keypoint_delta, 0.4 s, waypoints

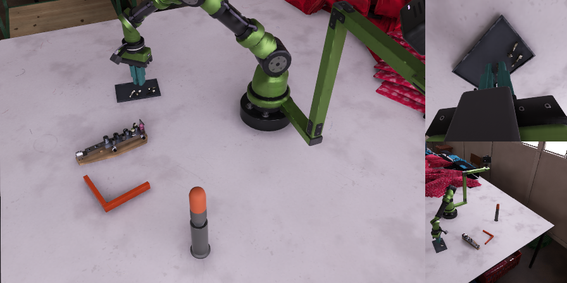R -254 811 1123, 0 100 -1, 94 0 -34, 10. Camera 858, -1 70 71, 100 1 0

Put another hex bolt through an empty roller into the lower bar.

R501530501496500502504500499
